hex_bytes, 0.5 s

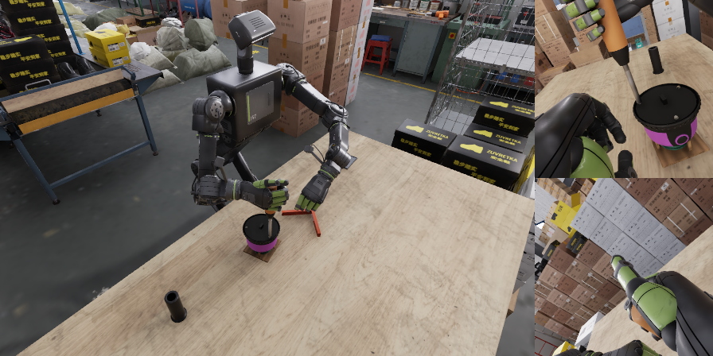R 50 563 660, 84 2 55, 55 5 -84, 0, tips 67 95 79, 22 52 84, 5 50 85, -12 49 85, -31 58 84. L 102 733 720, -42 90 -8, 42 27 87, 2, tips 17 -35 106, 18 -59 108, 7 -43 74, -10 -40 66, -21 -39 59. Base. Camera 884, -1 64 77, 100 1 0

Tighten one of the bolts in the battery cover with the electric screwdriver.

7EB8167D9800800800FFF800800800800800800800800800800800800800800800800800800800800800FB5800800800800800800800800800800800800800800800800800800
